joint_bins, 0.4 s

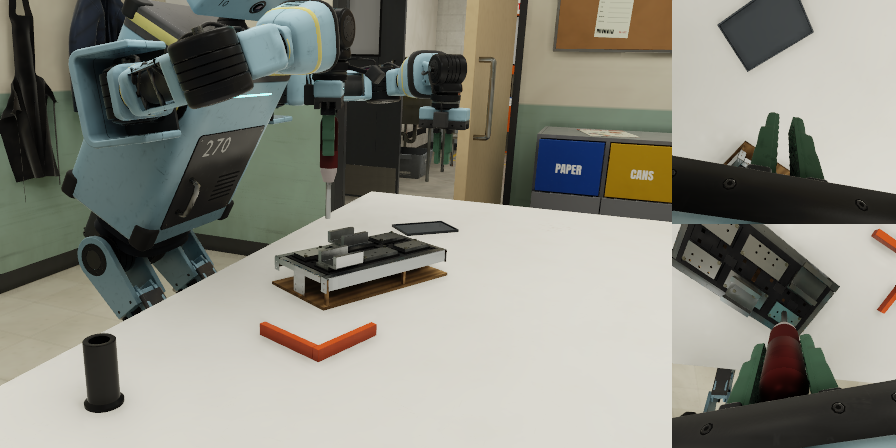R joints 128 35 -78 119 -75 101 67, 401 -121 270, 1 1 -100, 34 -94 0, 33. L joints 118 53 -80 101 -89 99 138, 516 295 202, 0 0 -100, 100 0 0, 12. Torso joints 387. Base. Camera 851 -1163 422, -37 89 -25, 92 39 2

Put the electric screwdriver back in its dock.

123 187 141 153 134 139 96 1 128 128 128 128 128 128 128 27 128 128 128 128
